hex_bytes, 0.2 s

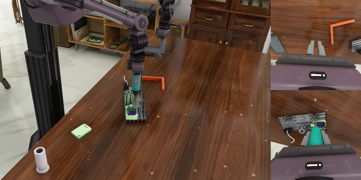R 33 682 1113, 0 100 0, 8 0 -100, 36. L 191 700 1563, 0 100 0, -37 0 -93, 12. Base. Camera 873, 2 54 84, 100 -4 0

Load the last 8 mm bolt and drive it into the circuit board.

800801804800800800C2F800800800800800800E40800800800
